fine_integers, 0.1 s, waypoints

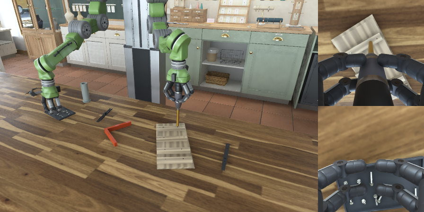R 581 -173 27, 8 -3 -100, -33 -94 0, 10, tips 18 -13 131, 18 13 130, -18 13 130, -18 -13 131. L 440 467 158, -1 2 -100, 9 100 2, 11, tips 19 14 129, 18 -13 129, -18 -12 130, -18 12 130. Base. Camera 1277 779 589, -80 -39 -46, -43 90 -1
58092,-17296,2721,30782,-5279,1290,968,1842,-1288,13073,1842,1280,13027,-1842,1290,13034,-1842,-1313,13092,44003,46653,15809,-1349,-31309,-244,1134,1882,1417,12931,1842,-1317,12949,-1842,-1165,13044,-1842,1247,13034,0,0,0

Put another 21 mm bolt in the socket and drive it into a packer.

58089,-17259,2788,30817,-5198,1268,928,1842,-1286,13071,1842,1252,13028,-1842,1326,13006,-1842,-1287,13065,43840,46569,14960,-1351,-31346,-59,0,1865,827,12607,2142,-214,12417,-1542,-77,12370,-1542,35,12359,-36,-23,3
